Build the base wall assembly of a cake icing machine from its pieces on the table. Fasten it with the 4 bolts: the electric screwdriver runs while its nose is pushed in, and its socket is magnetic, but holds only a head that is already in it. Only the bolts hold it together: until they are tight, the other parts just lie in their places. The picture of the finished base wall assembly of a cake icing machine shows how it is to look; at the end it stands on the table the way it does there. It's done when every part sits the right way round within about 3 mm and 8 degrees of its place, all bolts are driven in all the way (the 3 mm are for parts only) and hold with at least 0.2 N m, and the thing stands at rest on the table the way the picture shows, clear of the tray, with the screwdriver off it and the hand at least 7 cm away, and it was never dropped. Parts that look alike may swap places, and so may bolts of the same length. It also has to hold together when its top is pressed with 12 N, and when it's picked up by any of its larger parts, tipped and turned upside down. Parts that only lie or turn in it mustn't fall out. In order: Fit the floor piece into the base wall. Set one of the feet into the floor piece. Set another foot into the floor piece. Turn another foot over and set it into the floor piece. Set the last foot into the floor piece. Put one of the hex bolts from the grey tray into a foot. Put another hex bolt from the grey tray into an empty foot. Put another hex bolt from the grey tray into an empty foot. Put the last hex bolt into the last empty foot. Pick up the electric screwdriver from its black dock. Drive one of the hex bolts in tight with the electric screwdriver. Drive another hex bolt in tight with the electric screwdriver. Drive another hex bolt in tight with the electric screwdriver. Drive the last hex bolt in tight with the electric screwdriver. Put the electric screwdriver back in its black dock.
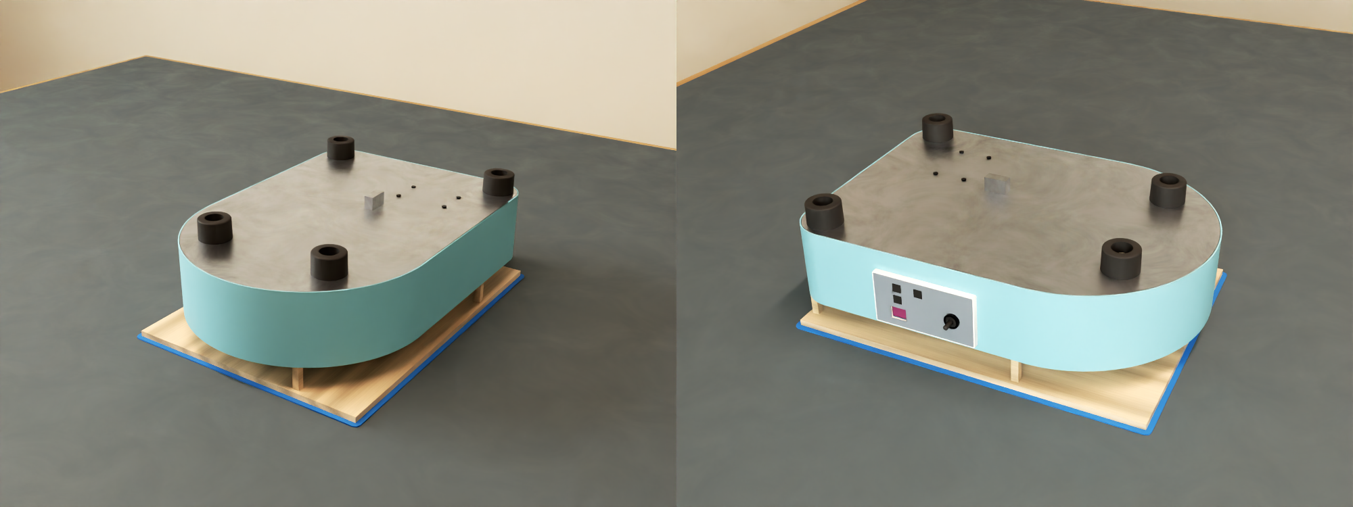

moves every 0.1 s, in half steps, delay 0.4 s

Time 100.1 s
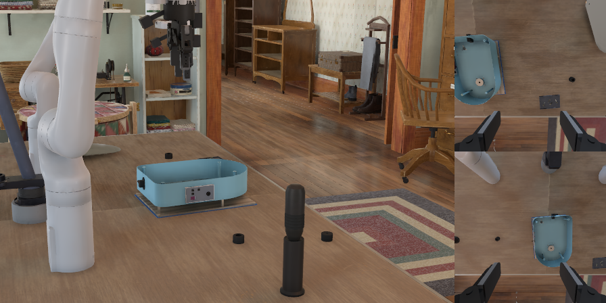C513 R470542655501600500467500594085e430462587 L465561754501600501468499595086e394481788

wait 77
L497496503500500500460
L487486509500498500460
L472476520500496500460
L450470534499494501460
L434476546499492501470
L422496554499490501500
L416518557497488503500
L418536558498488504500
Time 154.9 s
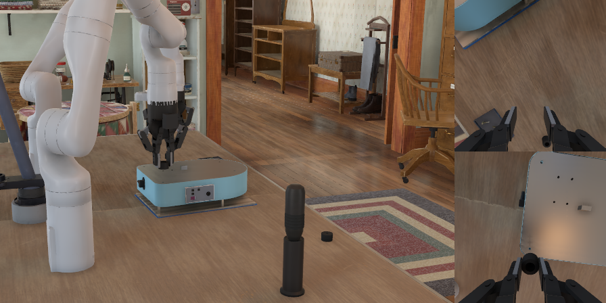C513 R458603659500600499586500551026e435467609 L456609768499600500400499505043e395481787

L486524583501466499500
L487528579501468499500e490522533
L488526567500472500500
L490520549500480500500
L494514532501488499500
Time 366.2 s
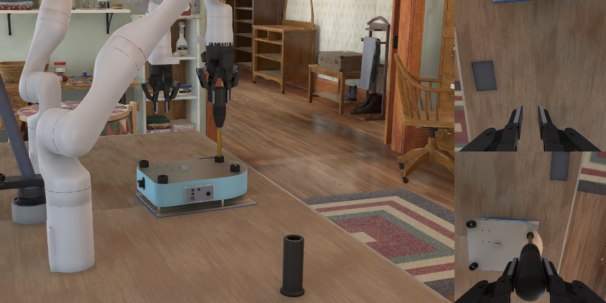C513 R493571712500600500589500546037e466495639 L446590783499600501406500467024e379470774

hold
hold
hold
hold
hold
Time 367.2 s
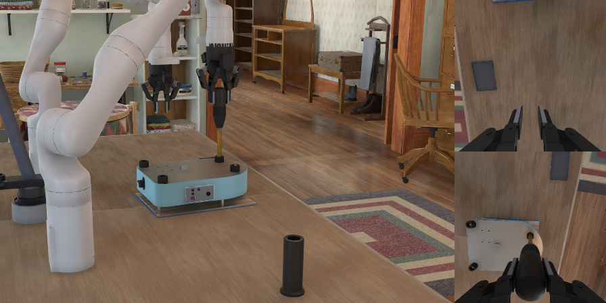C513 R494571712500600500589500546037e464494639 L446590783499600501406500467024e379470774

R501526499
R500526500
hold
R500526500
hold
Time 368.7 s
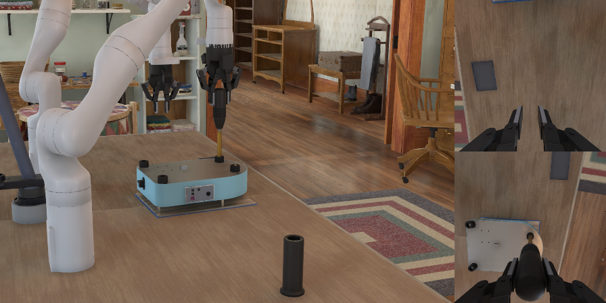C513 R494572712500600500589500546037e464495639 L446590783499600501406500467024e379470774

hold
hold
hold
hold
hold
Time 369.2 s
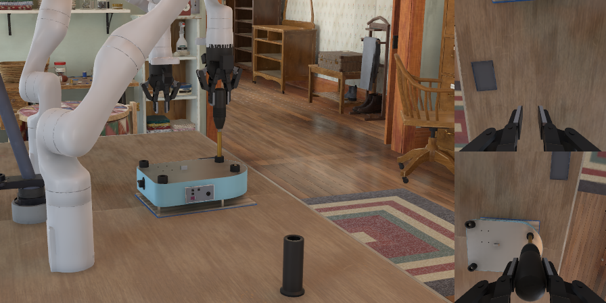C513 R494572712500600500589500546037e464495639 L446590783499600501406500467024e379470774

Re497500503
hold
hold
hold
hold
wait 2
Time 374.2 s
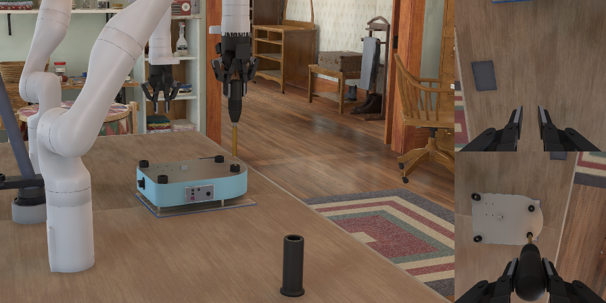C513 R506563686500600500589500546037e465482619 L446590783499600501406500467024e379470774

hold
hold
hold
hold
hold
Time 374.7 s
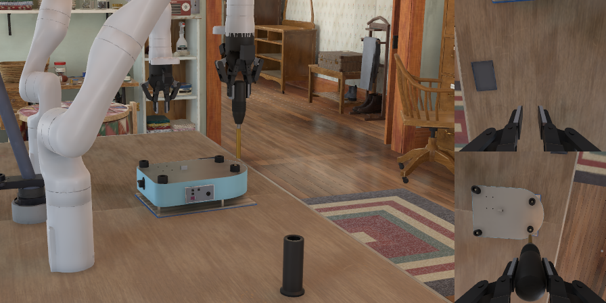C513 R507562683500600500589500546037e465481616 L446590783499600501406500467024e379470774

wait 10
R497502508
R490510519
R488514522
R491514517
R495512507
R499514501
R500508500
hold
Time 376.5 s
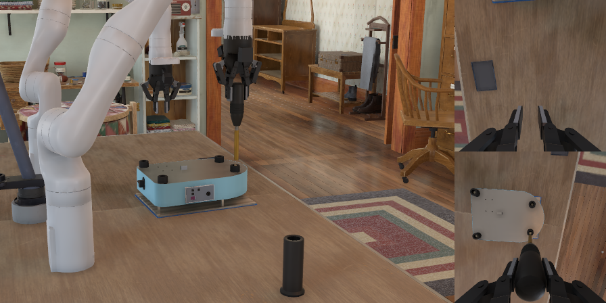C513 R505565687500600500589500546037e465482619 L446590783499600501406500467024e379470774

hold
hold
hold
hold
R500498500
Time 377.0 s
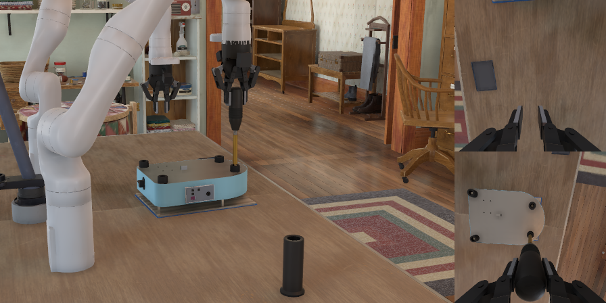C513 R505567687500600500589500546037e465482619 L446590783499600501406500467024e379470774

R501500501
hold
R501502501
R500504500
hold
R500502500
hold
R499500501
R498500504
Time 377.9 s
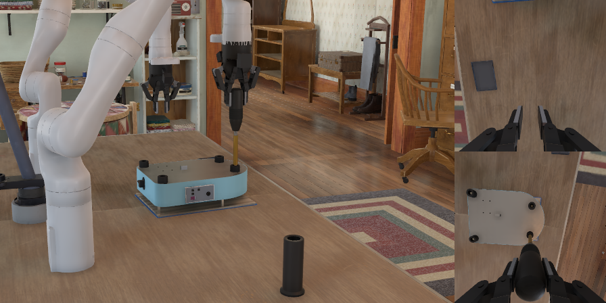C513 R505568687500600500589500546037e466482619 L446590783499600501406500467024e379470774

hold
hold
R500494500
hold
hold
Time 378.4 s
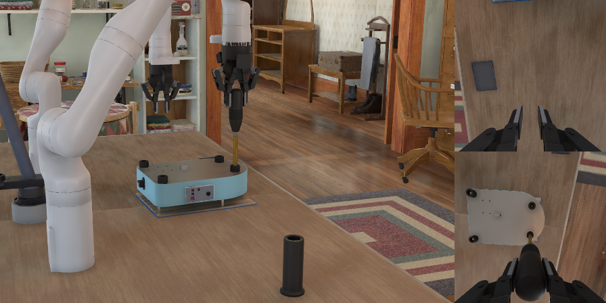C513 R505569688500600500589500546037e466483620 L446590783499600501406500467024e379470774

hold
R500498500
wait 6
R500502500
R500508500
R500512500
R500516500
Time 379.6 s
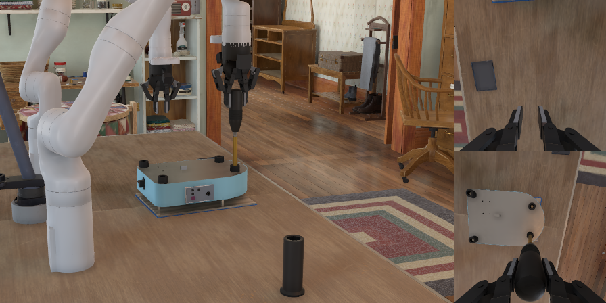C513 R505569688500600500589500546037e466483620 L446590783499600501406500467024e379470774

R500520500
R501520499
R500520497
R500520497
R499522499
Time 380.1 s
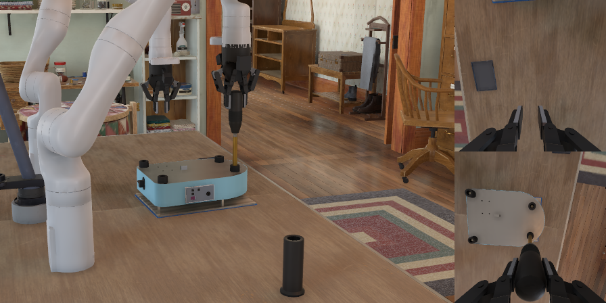C513 R505570688500600500589500546037e466483620 L446590783499600501406500467024e379470774

hold
hold
R501524499
hold
hold
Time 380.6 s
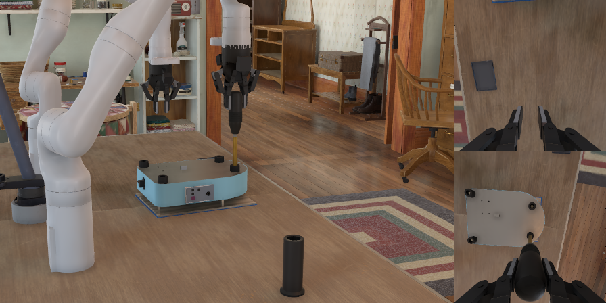C513 R504570688500600500589500546037e466483620 L446590783499600501406500467024e379470774

hold
hold
R499524499
hold
R501526499
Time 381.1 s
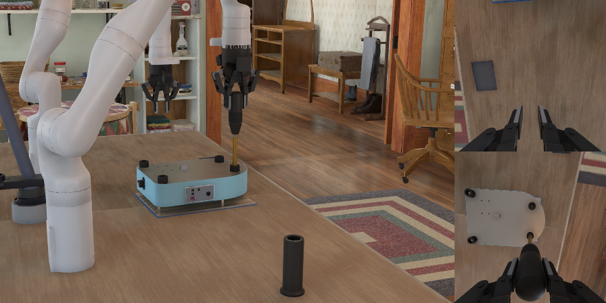C513 R505570688500600500589500546037e466483620 L446590783499600501406500467024e379470774

R501524499
hold
hold
hold
hold
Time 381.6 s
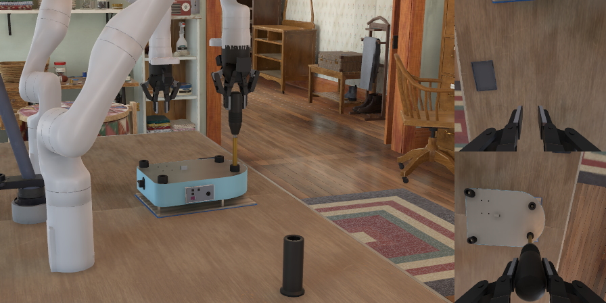C513 R505571688500600500589500546037e466483620 L446590783499600501406500467024e379470774

hold
hold
hold
hold
hold
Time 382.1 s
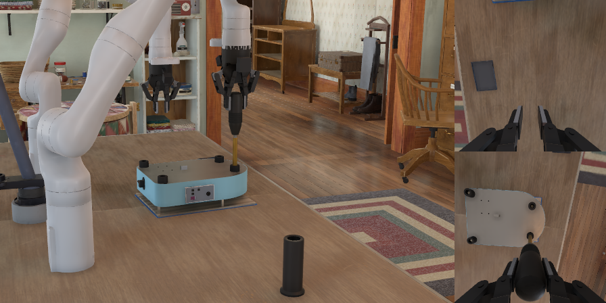C513 R504571688500600500589500546037e466483620 L446590783499600501406500467024e379470774

hold
R500522500
R500524500
hold
R501524499
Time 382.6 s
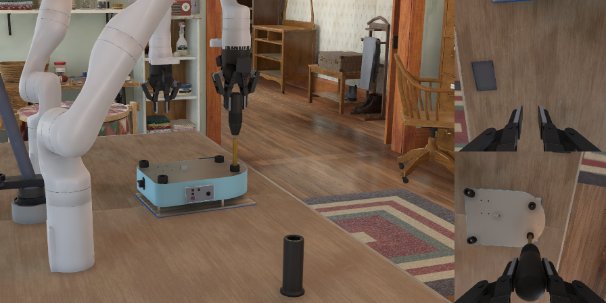C513 R504571688500600500589500546037e466483620 L446590783499600501406500467024e379470774

R501526499
hold
hold
hold
hold
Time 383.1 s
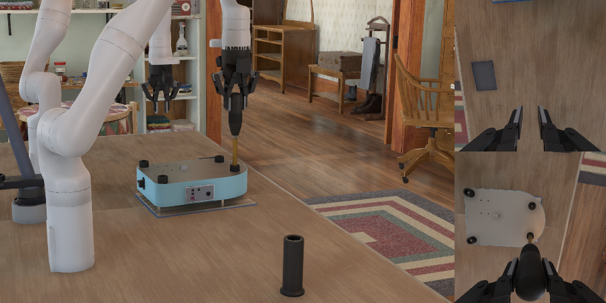C513 R505571688500600500589500546037e466483620 L446590783499600501406500467024e379470774

hold
hold
hold
hold
hold
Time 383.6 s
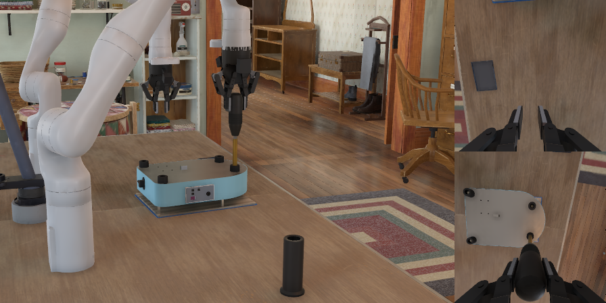C513 R505571688500600500589500546037e466483620 L446590783499600501406500467024e379470774

R500524497
hold
hold
hold
R500524500
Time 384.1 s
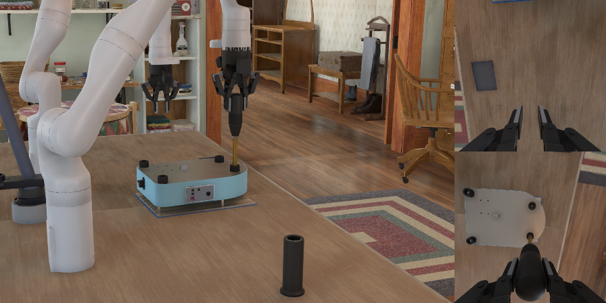C513 R504572688500600500589500546037e466483620 L446590783499600501406500467024e379470774

hold
R501524499
hold
R501526499
hold
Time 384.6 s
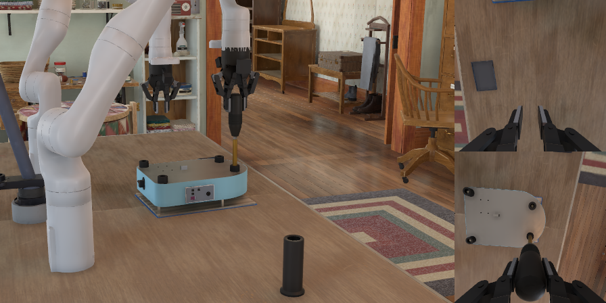C513 R504572688500600500588500547037e466483620 L446590783499600501406500467024e379470774

hold
hold
hold
hold
hold
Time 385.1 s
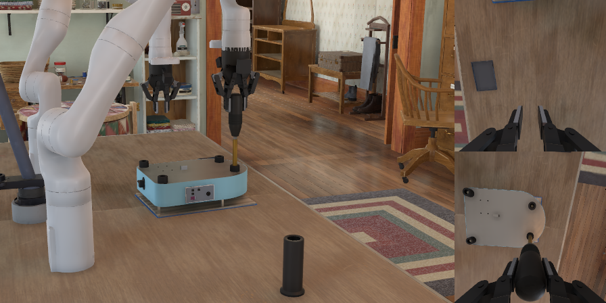C513 R504572688500600500589500546037e466483620 L446590783499600501406500467024e379470774

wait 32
R500516497
R500502497
R501484499
R500466500
R502452487
R504444472
R513452448
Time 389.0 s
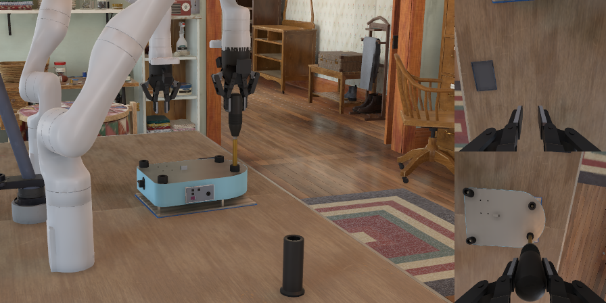C513 R504571688500600500589500546037e466483620 L446590783499600501406500467024e379470774

R516452429
R519454416
R519466408
R519478399
R521484398
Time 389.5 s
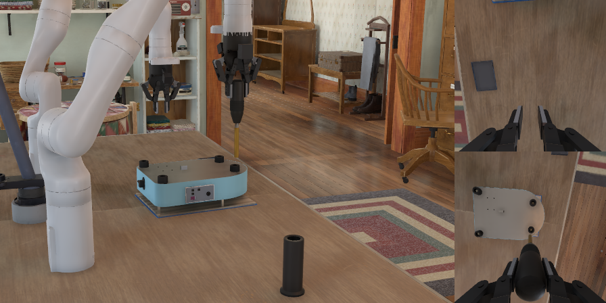C513 R506559680500600500589500546037e463478612 L446590783499600501406500467024e379470774

R519490399
R518494398
R518494398
R519496399
R519498399
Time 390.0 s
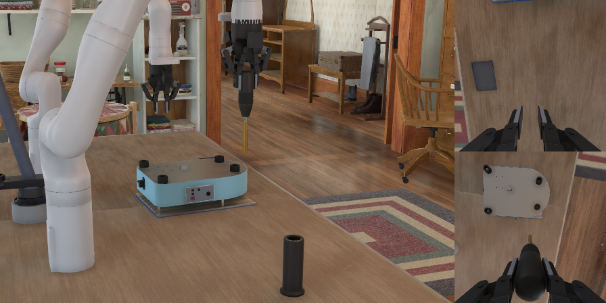C513 R512553654500600500589500546037e457470595 L446590783499600501406500467024e379470774

R519498399
R519498399
R521498398
R521500398
R519500399
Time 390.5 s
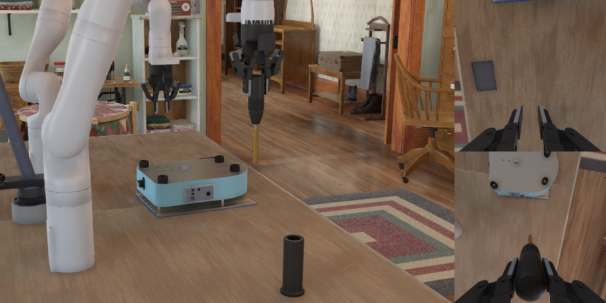C513 R517552626500600500589500546037e449466583 L446590783499600501406500467024e379470774

R519500399
R521500398
R521500398
R521502398
R521502398
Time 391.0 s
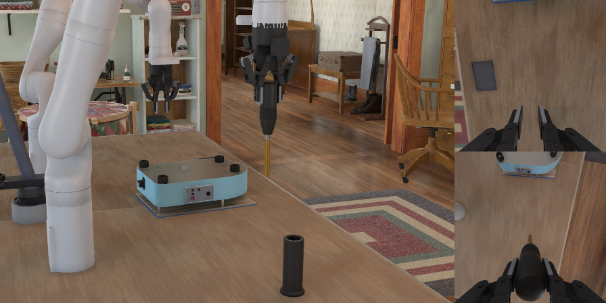C513 R522553598500600500589500546037e446465576 L446590783499600501406500467024e379470774

R522506399
R522508402
R519510410
R514514414
R516518419
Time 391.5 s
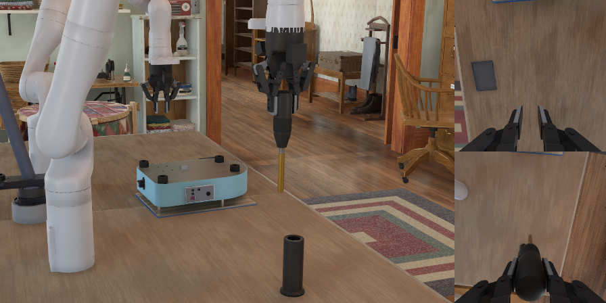C513 R527554571500600500589500546037e450467569 L446590783499600501406500467024e379470774

R514518431
R510512451
R504506472
hold
hold
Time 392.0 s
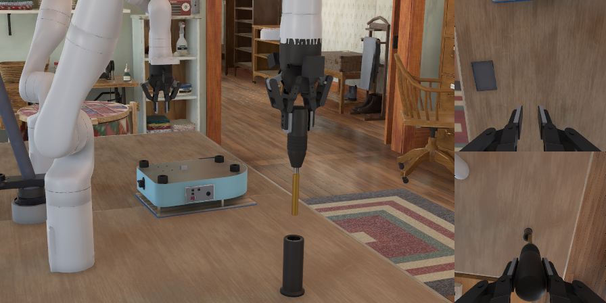C513 R532558547500600500589500546037e456470561 L446590783499600501406500467024e379470774

hold
hold
hold
R500498500
hold
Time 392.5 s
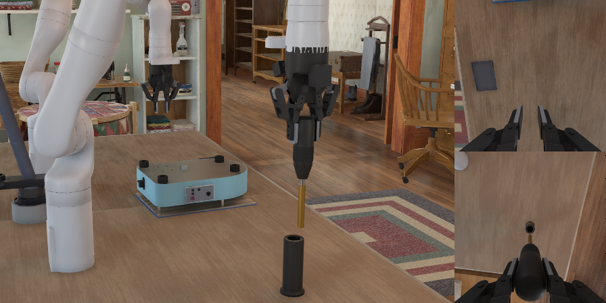C513 R533559542500600500589500546037e457471560 L446590783499600501406500467024e379470774

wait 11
R498498504
R492502512
R489508521
R489518521
R489526515
R494532508
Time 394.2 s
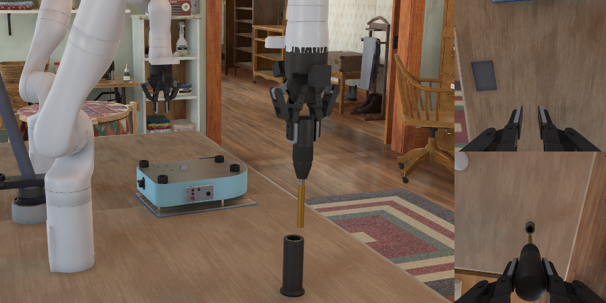C513 R532560543500600500589500546037e456471560 L446590783499600501406500467024e379470774

R498534504
R500542500
R499550499
R499560499
R499564501
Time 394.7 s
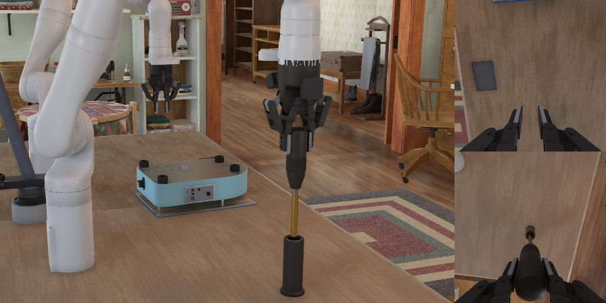C513 R530568546500600500589500546037e455470561 L446590783499600501406500467024e379470774

R499558501
R500544500
R500528500
R500516500
R500510500
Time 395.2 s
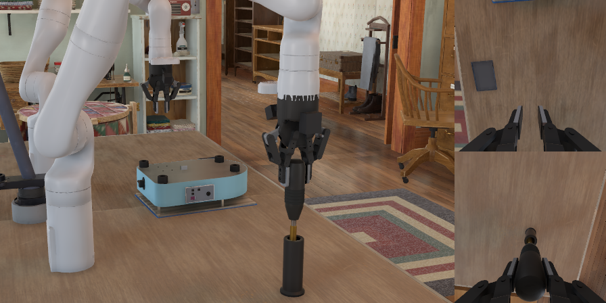C513 R530584546500600500589500546037e459472560 L446590783499600501406500467024e379470774

R500512500
R500514500
R500514500
R500512500
R501508499
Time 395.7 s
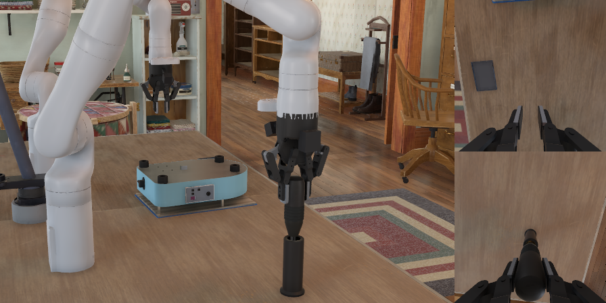C513 R530590546500600500589500546037e461473559 L446590783499600501406500467024e379470774

R499504499
hold
R499500499
hold
hold
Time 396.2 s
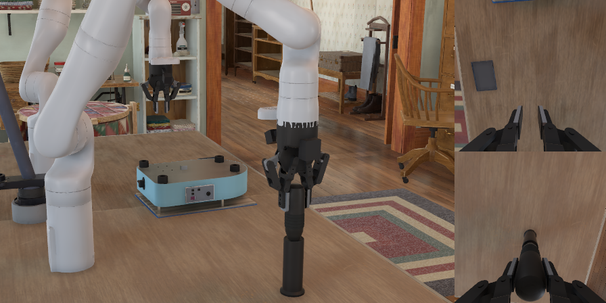C513 R530593546500600500589500546037e463474558 L446590783499600501406500467024e379470774

R499502499500500500525
hold
hold
R500502500499500501500
hold
hold
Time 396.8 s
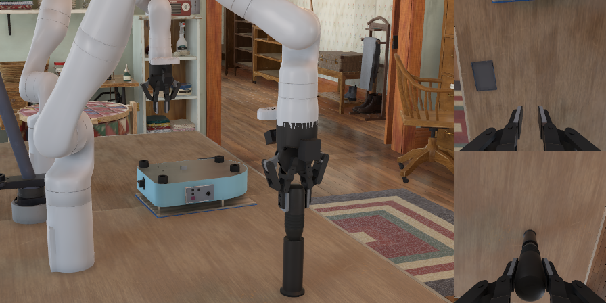C513 R530593546501600500589499546038e462474558 L446590783499600501406500467024e379470774

hold
R500488500
R500474500
R500454500
R500442500
R500432500
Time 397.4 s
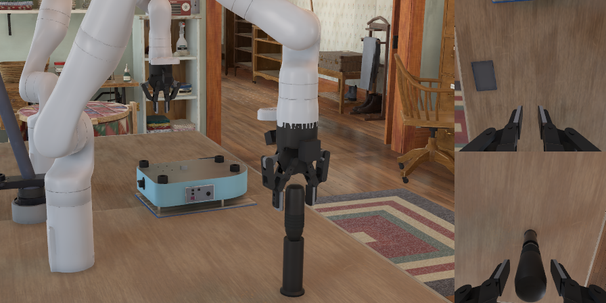C513 R530593546500600500589500546062e463474558 L446590783499600501406500467024e379470774

R500430500
R500444500
R501458499
R503478500
hold
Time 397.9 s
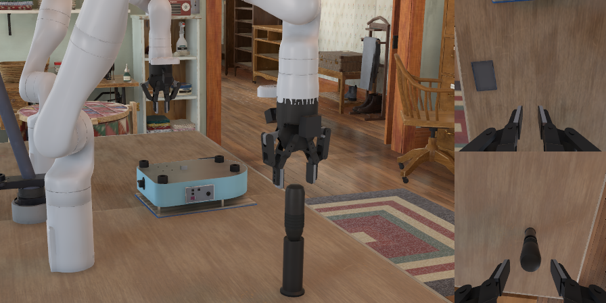C513 R530578546500600500589500546062e457471560 L446590783499600501406500467024e379470774

hold
hold
hold
hold
hold
